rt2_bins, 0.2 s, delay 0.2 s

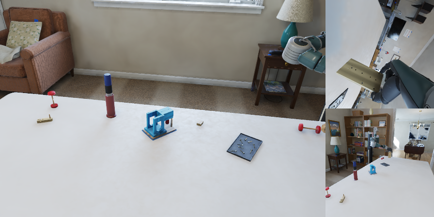R 563 -333 157, 28 -91 -31, 96 30 1, 37, tips 15 10 124, 15 80 125, 6 44 67, -10 41 59, -22 41 54. Base. Camera 1443 -868 662, -85 -13 -51, -16 99 1

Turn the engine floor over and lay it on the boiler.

0 127 128 135 100 117 144 195 128 128 128 128 128 128 128 128 128 128 128 128 128 128 128 128 128 128
